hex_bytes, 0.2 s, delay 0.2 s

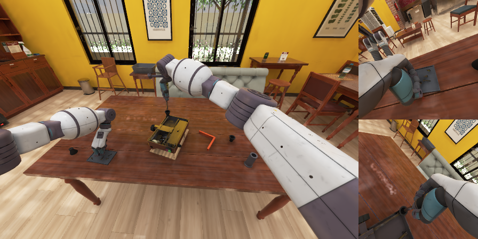R -89 388 758, 11 99 -3, -25 6 97, 23, tips 21 31 152, 33 74 154, 9 73 154. L -497 647 482, -15 99 -1, -9 -1 100, 0, tips 25 -49 133, 28 -65 135, 9 -55 80. Base. Head 0 38. Camera 662, 0 62 79, 100 0 0

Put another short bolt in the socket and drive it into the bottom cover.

800800800800800800EFD800800800800800800800800800800800800800800800FFF800800800800800800800800800800800800800800
